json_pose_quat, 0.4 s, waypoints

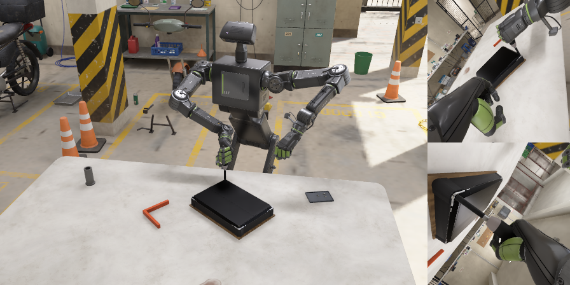R 563 120 175, 96 -26 -12, 25 96 -8, 0, tips 35 62 103, 20 36 69, 5 34 70, -9 31 65, -22 31 61. L 383 382 163, 0 0 -100, -87 50 0, 2, tips 17 -34 106, 18 -60 108, 6 -44 74, -10 -40 66, -21 -39 59. Base. Camera 2011 857 1147, -78 -40 -47, -45 89 -1
{"right": {"position": [0.563, 0.120, 0.175], "rotation": [0.655, 0.070, 0.743, -0.114], "gripper": 0.000, "thumb": [0.035, 0.062, 0.103], "index": [0.020, 0.036, 0.069], "middle": [0.005, 0.034, 0.070], "ring": [-0.009, 0.031, 0.065], "little": [-0.022, 0.031, 0.061]}, "left": {"position": [0.383, 0.382, 0.163], "rotation": [0.002, -0.499, 0.866, 0.002], "gripper": 0.002, "thumb": [0.017, -0.034, 0.106], "index": [0.018, -0.060, 0.108], "middle": [0.006, -0.044, 0.074], "ring": [-0.010, -0.040, 0.066], "little": [-0.021, -0.039, 0.059]}, "base": [0.000, 0.000, 0.000]}

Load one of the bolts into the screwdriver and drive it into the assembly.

{"right": {"position": [0.560, 0.121, 0.171], "rotation": [0.658, 0.071, 0.741, -0.112], "thumb": [0.035, 0.065, 0.102], "index": [0.019, 0.046, 0.060], "middle": [0.005, 0.045, 0.058], "ring": [-0.009, 0.042, 0.049], "little": [-0.021, 0.040, 0.050]}, "left": {"gripper": 0.003, "index": [0.018, -0.059, 0.108]}}
